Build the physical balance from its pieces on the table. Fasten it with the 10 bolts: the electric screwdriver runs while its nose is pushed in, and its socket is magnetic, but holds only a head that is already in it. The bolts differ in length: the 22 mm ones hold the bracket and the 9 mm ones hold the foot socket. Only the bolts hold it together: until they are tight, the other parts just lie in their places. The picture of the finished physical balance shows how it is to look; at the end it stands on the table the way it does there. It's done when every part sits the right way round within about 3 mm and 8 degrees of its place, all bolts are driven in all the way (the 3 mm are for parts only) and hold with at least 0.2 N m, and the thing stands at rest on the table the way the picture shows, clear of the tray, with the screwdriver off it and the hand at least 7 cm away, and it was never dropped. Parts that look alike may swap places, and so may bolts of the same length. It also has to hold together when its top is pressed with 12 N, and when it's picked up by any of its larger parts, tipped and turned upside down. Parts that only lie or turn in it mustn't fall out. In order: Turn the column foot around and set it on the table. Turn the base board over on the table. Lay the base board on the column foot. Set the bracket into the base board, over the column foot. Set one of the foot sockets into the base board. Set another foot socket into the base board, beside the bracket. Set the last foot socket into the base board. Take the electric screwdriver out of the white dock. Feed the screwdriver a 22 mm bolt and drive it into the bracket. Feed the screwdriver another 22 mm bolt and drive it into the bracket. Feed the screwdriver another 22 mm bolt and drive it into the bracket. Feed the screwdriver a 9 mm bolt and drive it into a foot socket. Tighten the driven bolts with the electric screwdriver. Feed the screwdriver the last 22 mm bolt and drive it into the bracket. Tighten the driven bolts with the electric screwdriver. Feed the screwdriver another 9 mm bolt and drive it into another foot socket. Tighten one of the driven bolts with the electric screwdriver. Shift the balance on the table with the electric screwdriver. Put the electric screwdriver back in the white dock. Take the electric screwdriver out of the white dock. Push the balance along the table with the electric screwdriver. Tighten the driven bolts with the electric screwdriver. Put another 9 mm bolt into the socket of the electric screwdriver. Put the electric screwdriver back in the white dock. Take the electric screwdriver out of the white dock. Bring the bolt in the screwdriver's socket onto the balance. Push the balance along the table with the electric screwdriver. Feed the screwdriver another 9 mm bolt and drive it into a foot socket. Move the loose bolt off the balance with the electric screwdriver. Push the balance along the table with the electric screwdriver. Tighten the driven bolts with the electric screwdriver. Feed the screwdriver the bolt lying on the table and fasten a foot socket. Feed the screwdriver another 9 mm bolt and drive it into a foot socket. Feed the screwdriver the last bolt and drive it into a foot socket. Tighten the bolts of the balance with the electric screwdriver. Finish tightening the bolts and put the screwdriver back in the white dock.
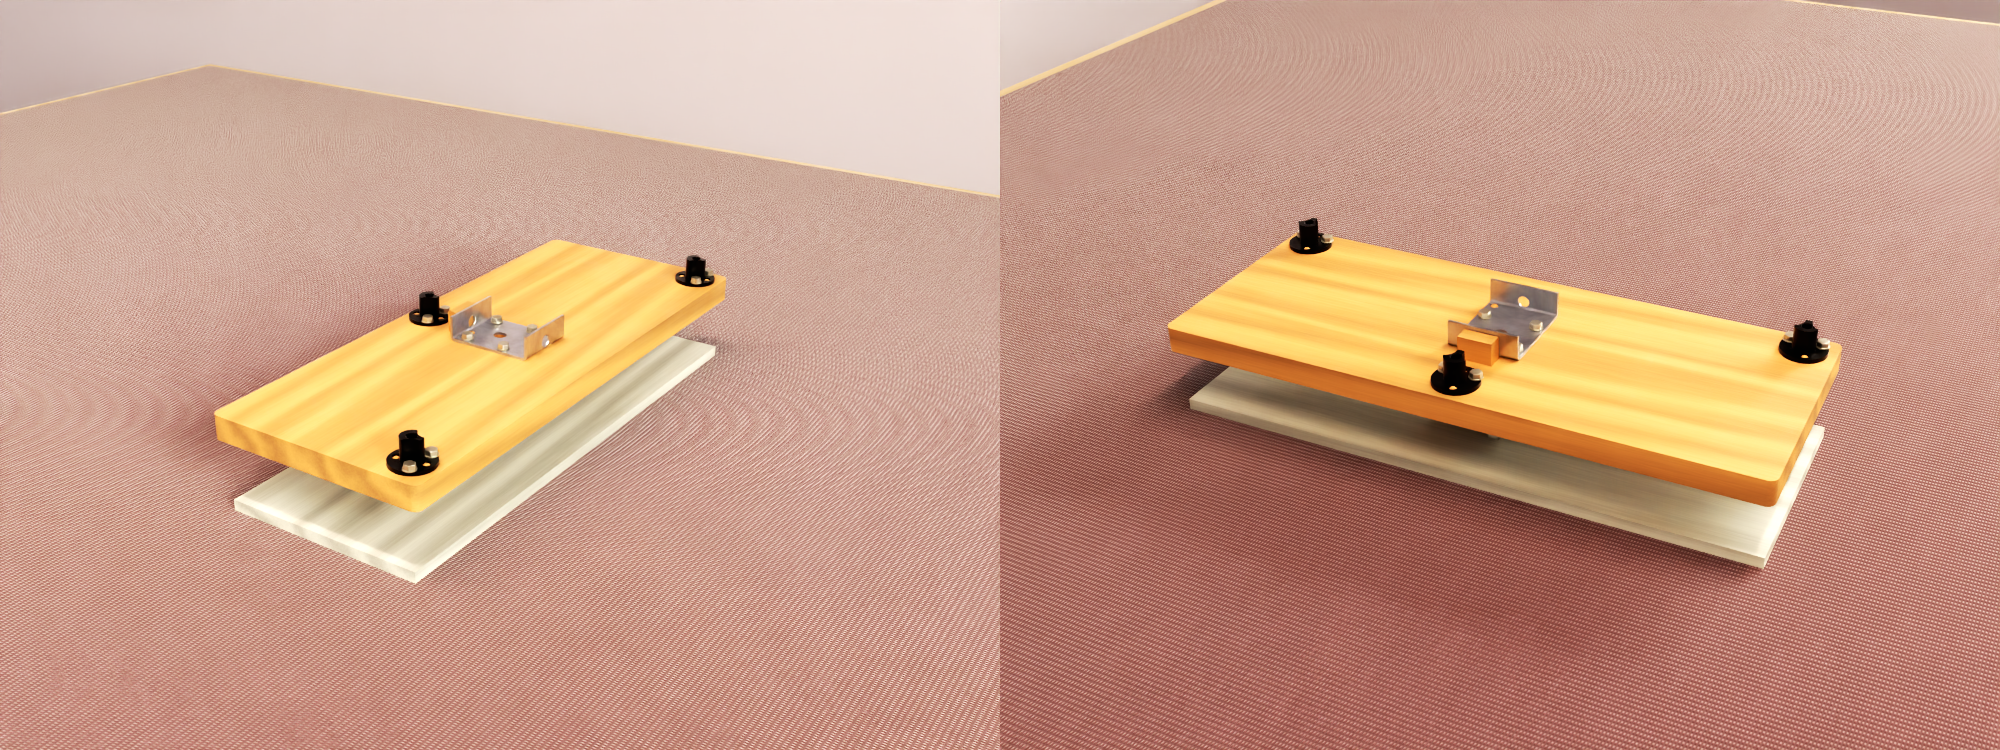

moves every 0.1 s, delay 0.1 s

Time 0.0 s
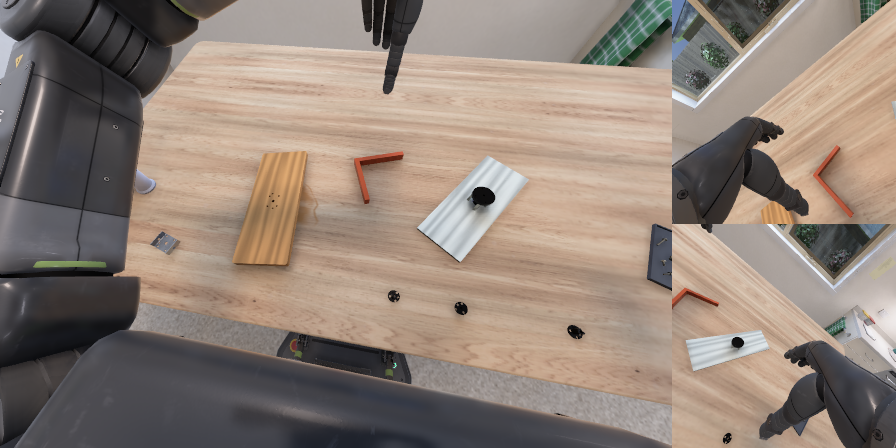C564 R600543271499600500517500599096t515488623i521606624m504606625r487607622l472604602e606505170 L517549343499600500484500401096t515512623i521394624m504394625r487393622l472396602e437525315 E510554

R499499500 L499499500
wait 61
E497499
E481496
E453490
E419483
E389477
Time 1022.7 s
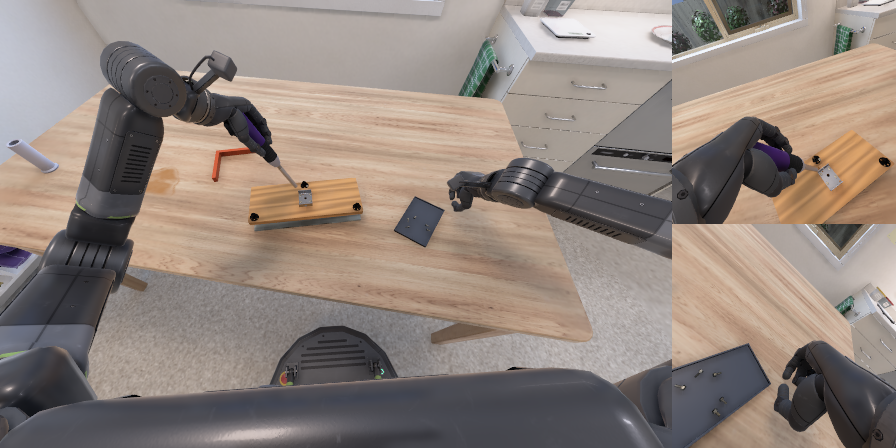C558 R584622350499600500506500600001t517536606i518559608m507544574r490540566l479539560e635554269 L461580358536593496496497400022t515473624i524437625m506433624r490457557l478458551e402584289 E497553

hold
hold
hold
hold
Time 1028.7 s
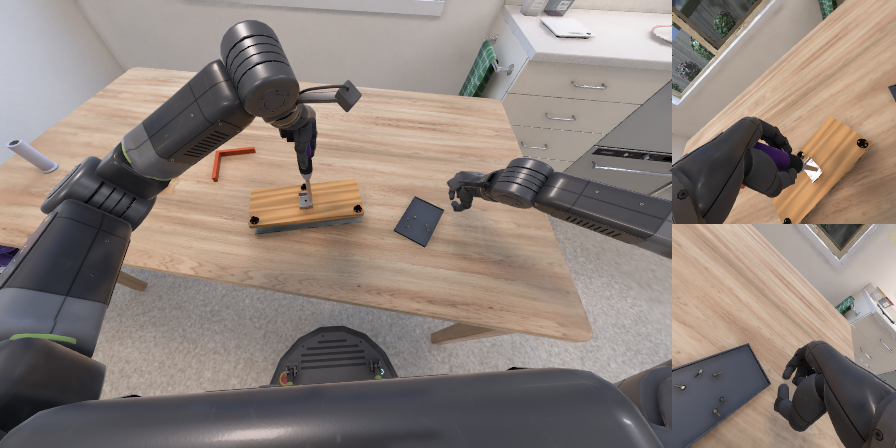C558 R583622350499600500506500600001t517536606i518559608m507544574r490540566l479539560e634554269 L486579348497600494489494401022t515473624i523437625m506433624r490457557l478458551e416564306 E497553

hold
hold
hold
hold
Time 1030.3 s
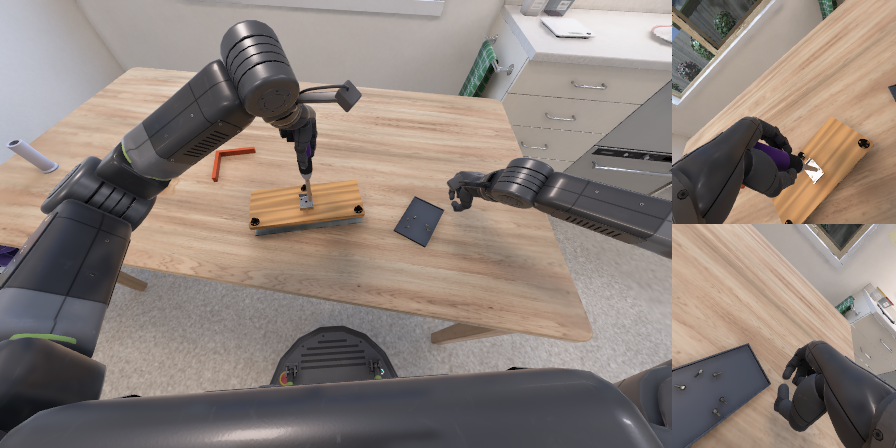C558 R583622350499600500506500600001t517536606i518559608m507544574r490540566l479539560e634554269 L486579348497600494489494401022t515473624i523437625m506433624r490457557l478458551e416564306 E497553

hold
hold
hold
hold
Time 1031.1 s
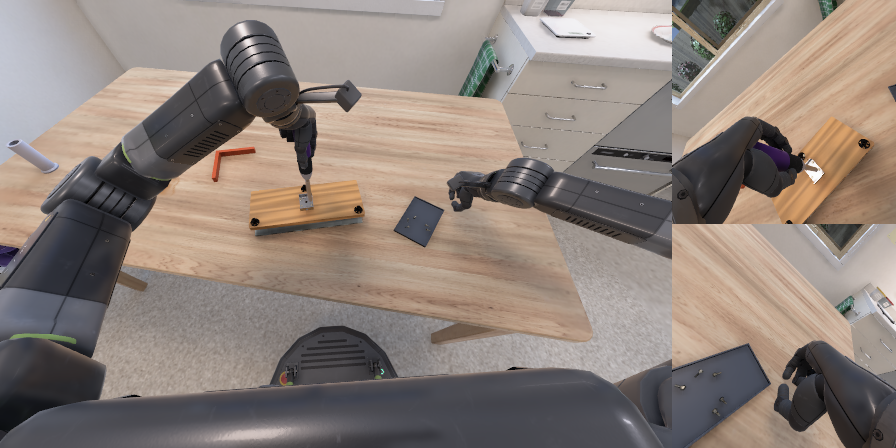C558 R583622350499600500506500600001t517536606i518559608m507544574r490540566l479539560e634554269 L486579348497600494489494401022t515473624i523437625m506433624r490457557l478458551e416564306 E497553

hold
hold
hold
hold
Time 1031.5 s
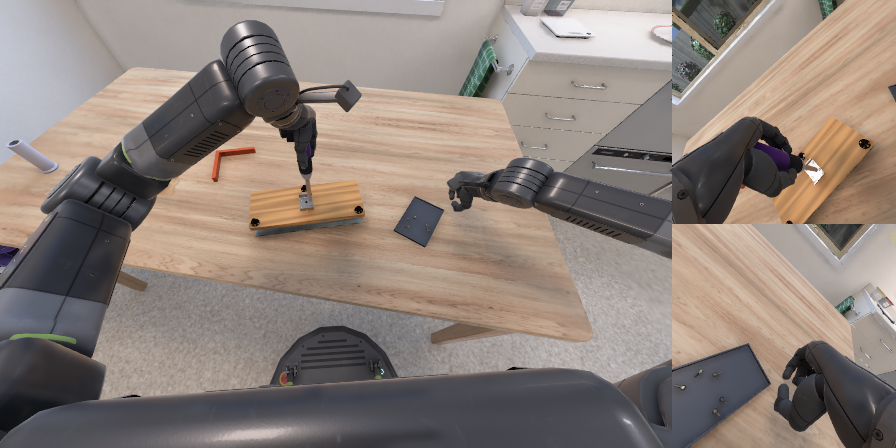C558 R583622350499600500506500600001t517536606i518559608m507544574r490540566l479539560e634554269 L486579348497600494489494401022t515473624i523437625m506433624r490457557l478458551e416564306 E497553

hold
hold
hold
hold
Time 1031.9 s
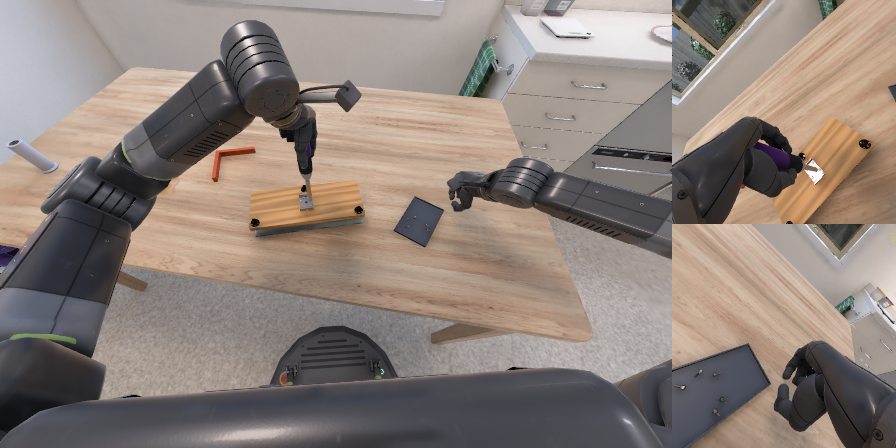C558 R583622350499600500506500600001t517536606i518559608m507544574r490540566l479539560e634554269 L486579348497600494489494401022t515473624i523437625m506433624r490457557l478458551e416564306 E497553

hold
hold
hold
hold
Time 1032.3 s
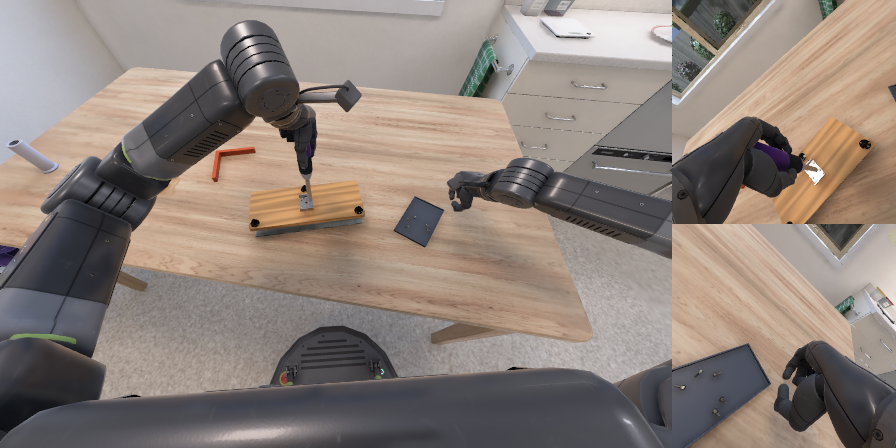C558 R583622350499600500506500600001t517536606i518559608m507544574r490540566l479539560e634554269 L486579348497600494489494401022t515473624i523437625m506433624r490457557l478458551e416564306 E497553

hold
hold
hold
hold
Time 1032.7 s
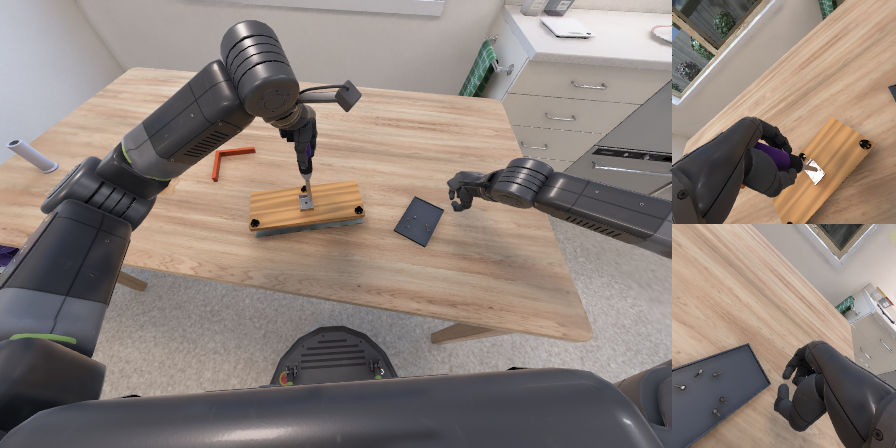C558 R583622350499600500506500600001t517536606i518559608m507544574r490540566l479539560e634554269 L486579348497600494489494401022t515473624i523437625m506433624r490457557l478458551e416564306 E497553

L500500498
L501503498
L502506498
L501508498
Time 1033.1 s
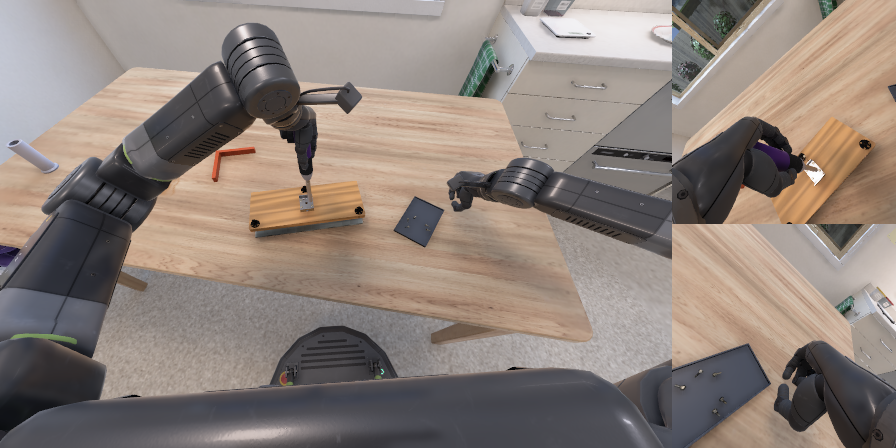C558 R583622350499600500506500600001t517536606i518559608m507544574r490540566l479539560e634554269 L487580348497600494489494401022t515473624i523437625m506433624r490457557l478458551e416565306 E497553

L500507498
L499505498
L499502499
L499501499
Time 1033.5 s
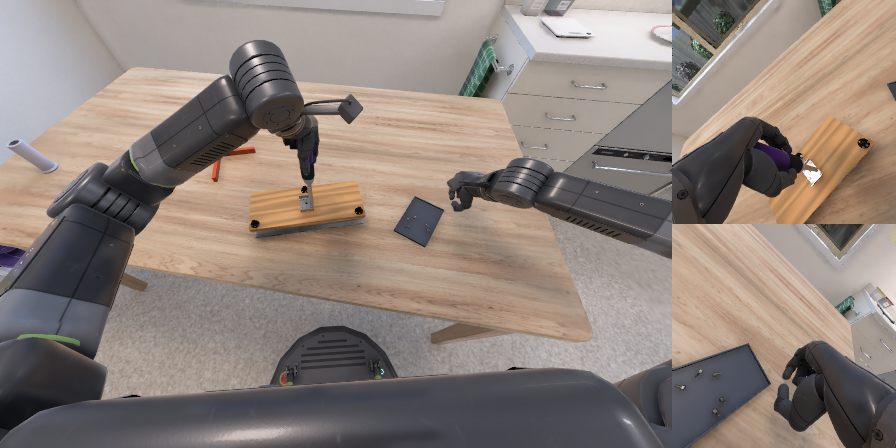C558 R583622350499600500506500600001t517536606i518559608m507544574r490540566l479539560e634554269 L487584347497600494489494401022t515473624i523437625m506433624r490457557l478458551e416567305 E497553

L499500499
hold
hold
hold
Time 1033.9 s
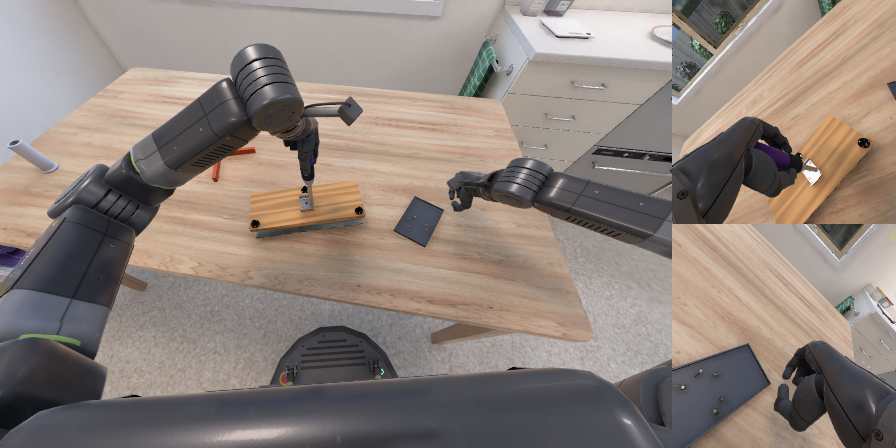C558 R583622350499600500506500600001t517536606i518559608m507544574r490540566l479539560e634554269 L487584348497600494489494401022t515473624i523437624m506433624r490457557l478458551e416567305 E497553

hold
L499501499t502474491i499510496m500512495
L499505499t502471489i499512496m500513495
L499509498
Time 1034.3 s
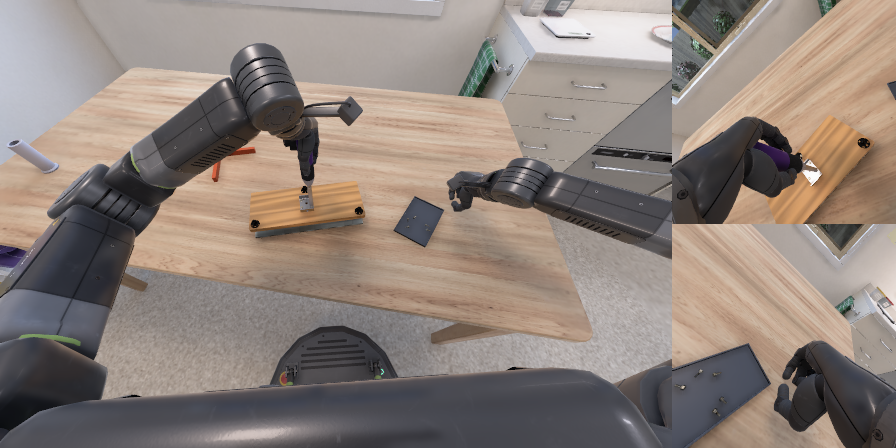C558 R583622350499600500506500600001t517536606i518559608m507544574r490540566l479539560e634554269 L487584348497600494489494401022t515473624i523437624m506433624r490457557l478458551e416567305 E497553

L499510498m499514494
L499510498
Lt502471489
Lt503470488m500513495
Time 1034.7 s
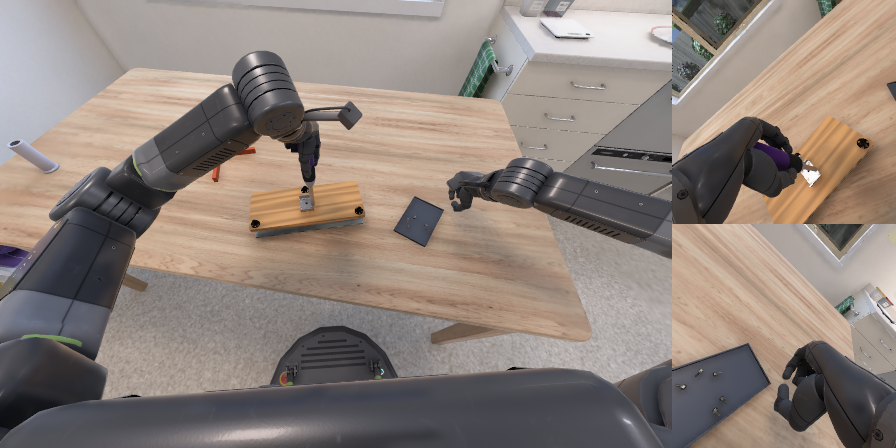C557 R583622349499600500507500600001t517536606i518559608m507544574r490540566l479539560e633555267 L487586347498600495488495401021t515472624i524438624m506434624r490457556l478458551e415569305 E497553

hold
L497510501
hold
hold
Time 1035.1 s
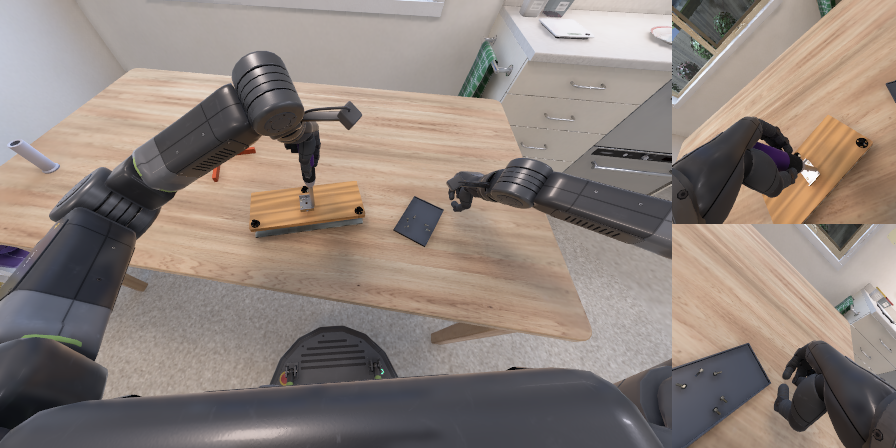C557 R583622349499600500507500600001t517536606i518559608m507544574r490540566l479539560e633555267 L487586347498600495488494401021t516473624i524438624m506434624r490457556l478458551e415569305 E497553

L498509500
hold
L498509499
hold
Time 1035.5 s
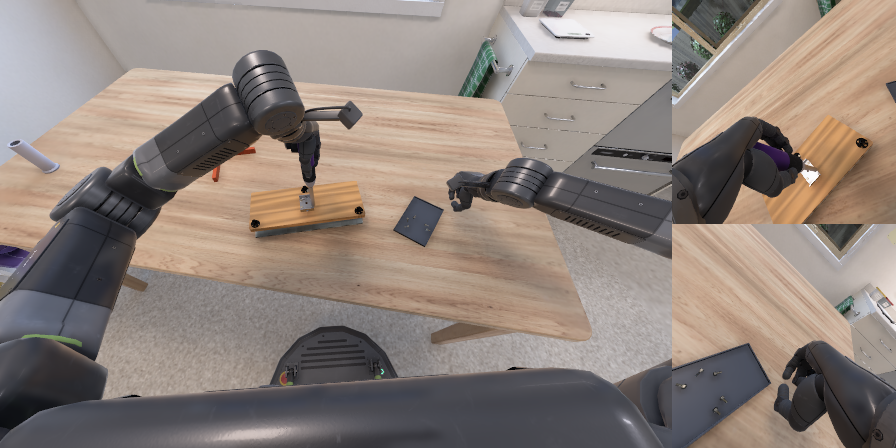C557 R583622349499600500507500600001t517536606i518559608m507544574r490540566l479539560e633555267 L487586347498600495488494401021t517473624i524438624m506434624r490457556l478458551e415569305 E497553

hold
hold
hold
hold
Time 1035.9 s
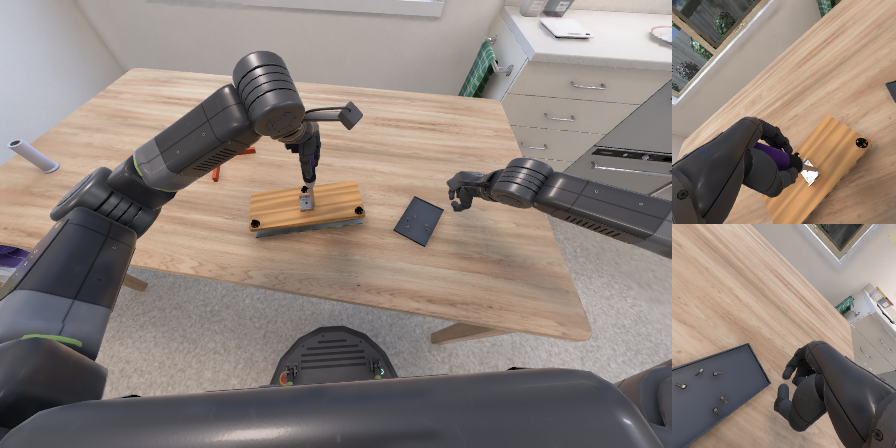C557 R583622349499600500507500600001t517536606i518559608m507544574r490540566l479539560e633555267 L487586347498600495488494401021t517473624i524438624m506434624r490457556l478458551e415569305 E497553

hold
hold
hold
hold
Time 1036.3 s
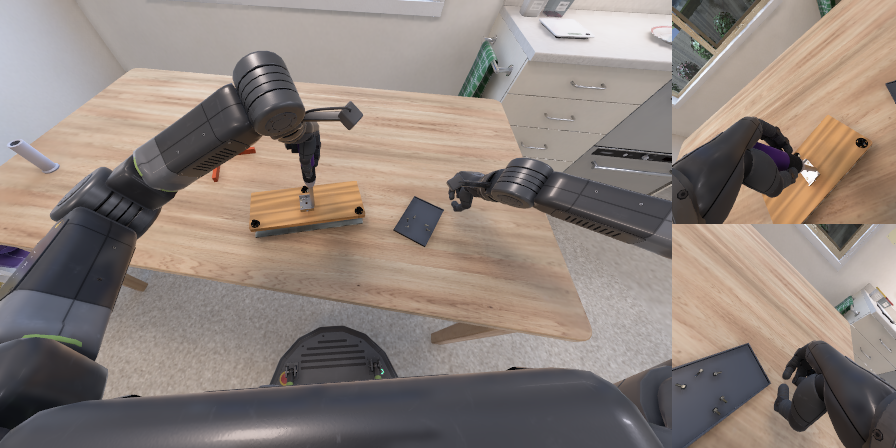C557 R583622349499600500507500600001t517536606i518559608m507544574r490540566l479539560e633555267 L487586347498600495488494401021t517472624i524438624m506434624r490457556l478458551e415569305 E497553

hold
hold
L497510499
hold
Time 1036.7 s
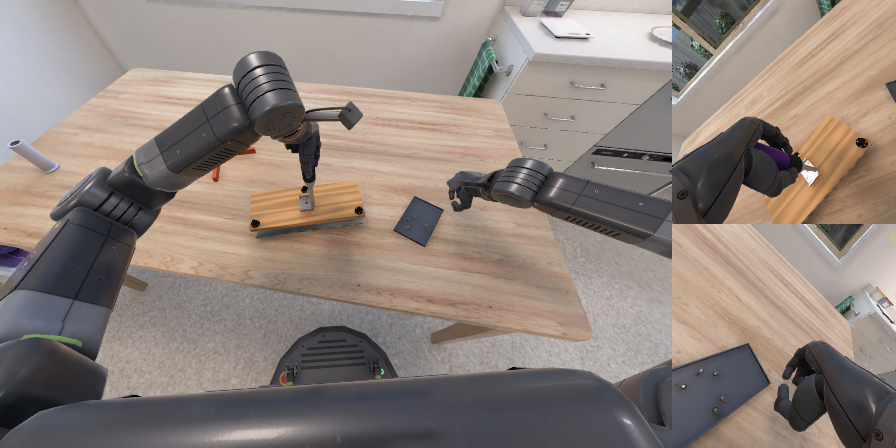C557 R583622349499600500507500600001t517536606i518559608m507544574r490540566l479539560e633555267 L487586347498600495488494401021t517472624i524439624m506434624r490457556l478458551e415569305 E497553

L498509499
hold
hold
Lt495474489i498512495
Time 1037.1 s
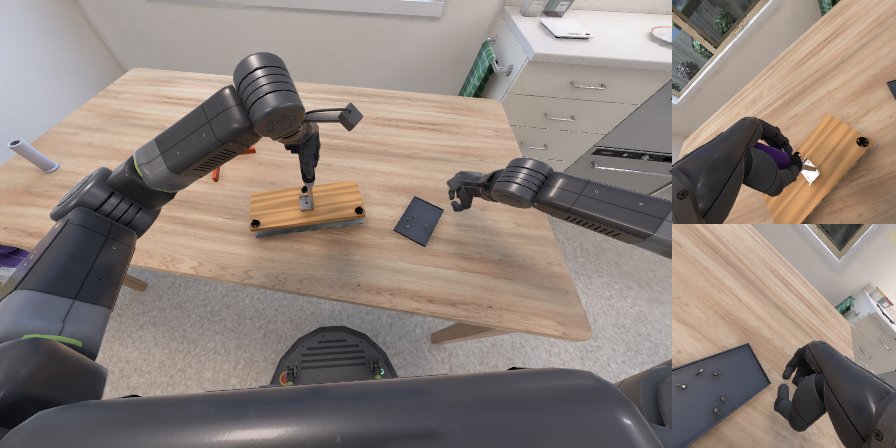C557 R583622349499600500507500600001t517536606i518559608m507544574r490540566l479539560e633555267 L487587347498600495489495401016t524468623i524439624m506435624r490458556l478458551e415569305 E497553

L499507498t494475490i498511496
Li498510496
Lt491476490i498513496m500516494
hold
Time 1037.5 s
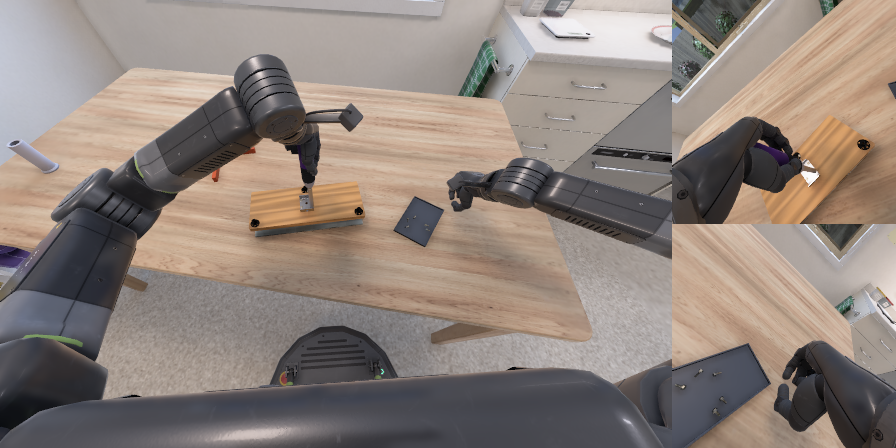C557 R583622349499600500507500600001t517536606i518559608m507544574r490540566l479539560e633555267 L487587347498600495490495401011t527464622i524440624m506435624r489458556l478458551e415569305 E497553

hold
L498508497
L498509497
Lt491476490
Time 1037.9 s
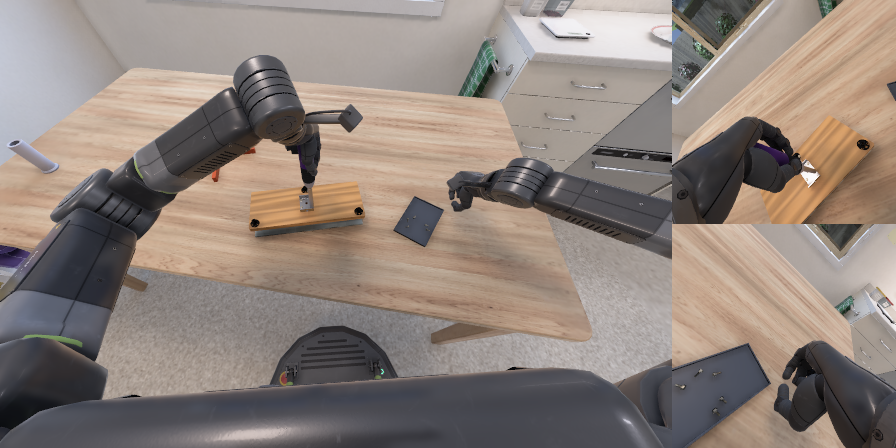C557 R583622349499600500507500600001t517536606i518559608m507544574r490540566l479539560e633555267 L487587347498600496489496401011t527465622i524441624m506435624r489457556l478458551e415569305 E497553

L498510497
Lt490476490
Lt493475489m499515494
hold
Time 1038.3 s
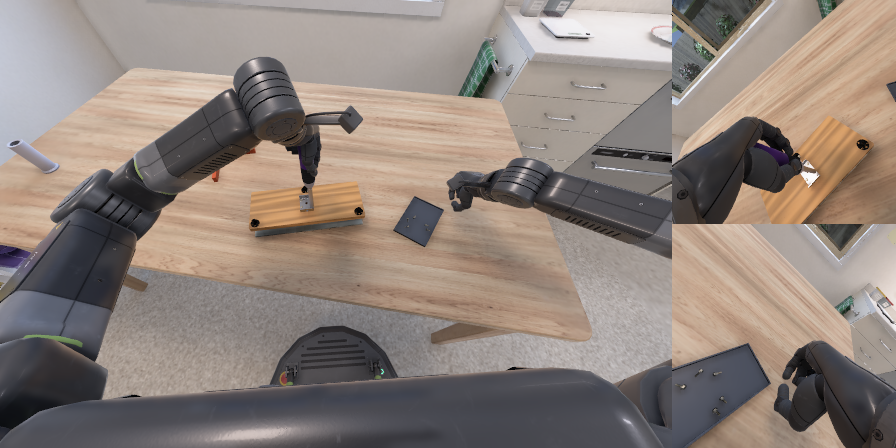C557 R583622349499600500507500600001t517536606i518559608m507544574r490540566l479539560e633555267 L488587347498600496488496401011t526465622i524441624m506435624r489457556l478458551e415569305 E497553

hold
hold
hold
Le518535494
L497509498t493477490i497510496m501514495
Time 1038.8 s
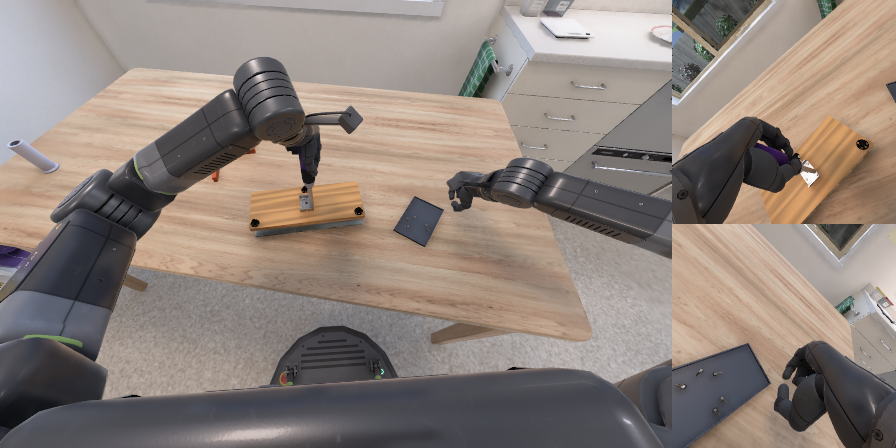C557 R583622349499600500507500600001t517536606i518559608m507544574r490540566l479539560e633555267 L488587347498600496488496401011t526464622i524442624m505435624r489457556l478458551e415569305 E497553

L497505498t493479491m501513495e508514498
L497502498t493480492i498509497e497493502
L497499498t492481493m500513496
L498498498m500512496e498491502
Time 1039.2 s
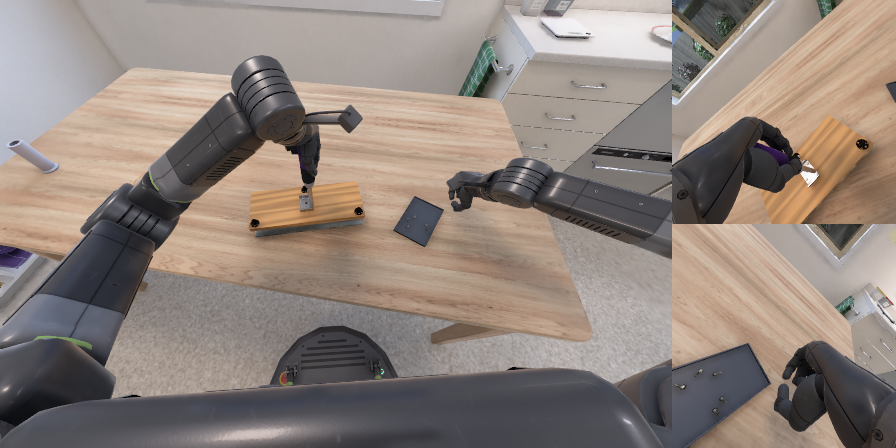C558 R585625346499600500506500600001t517536606i518559608m507544574r490540566l479539560e636558265 L490589343498600496489496401011t526464622i523441624m506435624r489457556l478458551e421578301 E497553

Lt492482493i498509497
hold
hold
hold
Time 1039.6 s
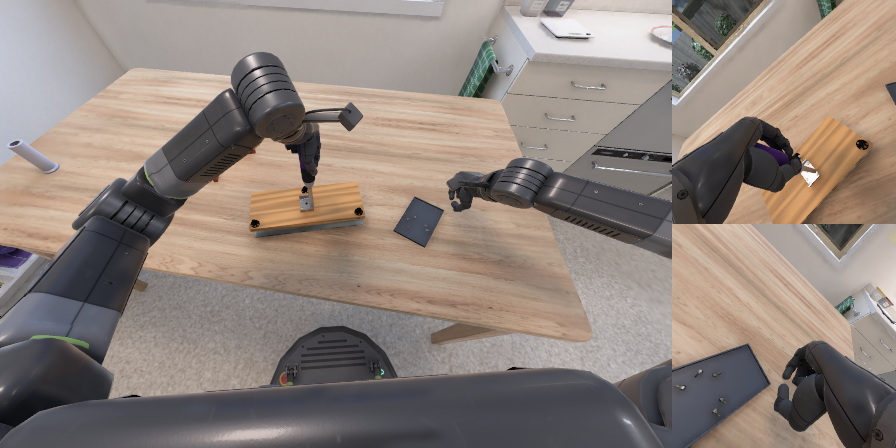C558 R586625346499600500506500600001t517536606i518559608m507544574r490540566l479539560e636558265 L490589343499600495489495401011t526464622i524441624m506435625r489457556l478458551e421576301 E497553

hold
hold
Lt492483494
hold
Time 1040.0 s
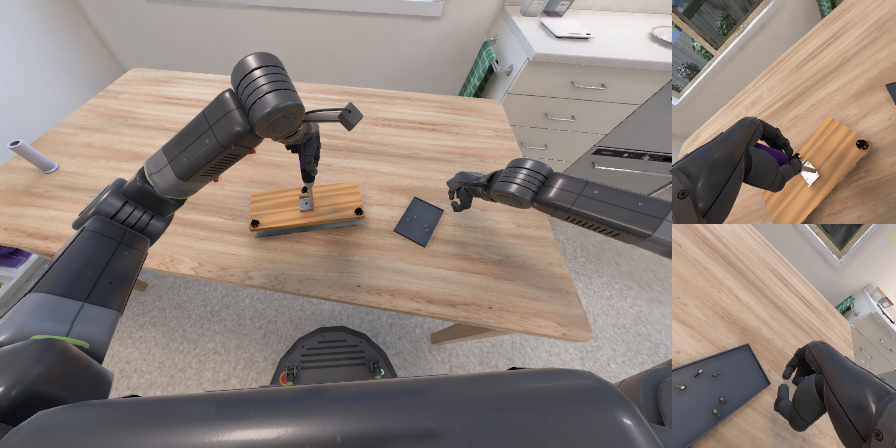C558 R586625346499600500506500600001t517536606i518559608m507544574r490540566l479539560e636558264 L490589343499600495489495401011t526464622i524441624m506435625r489457556l478458551e421576301 E497553

Li498508497
Lt492483493
hold
hold
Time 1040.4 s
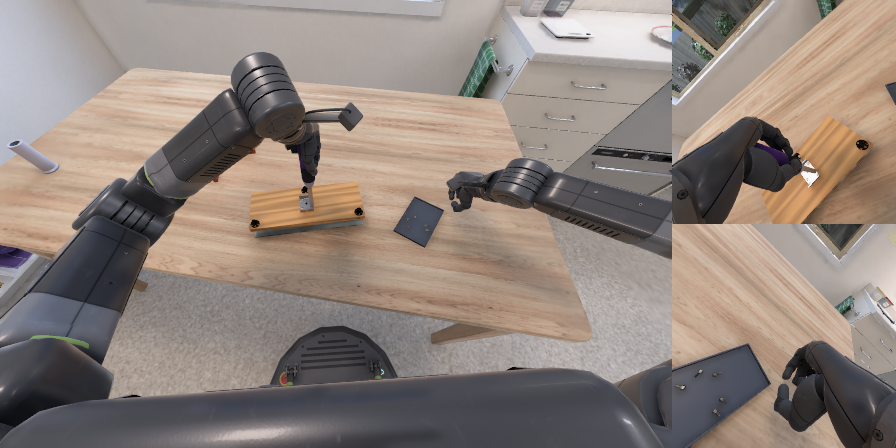C558 R586625346499600500506500600001t517536606i518559608m507544574r490540566l479539560e636558264 L490589343499600495489495401011t526464622i524441624m506435625r489457556l478458551e421576301 E497553

hold
hold
hold
hold
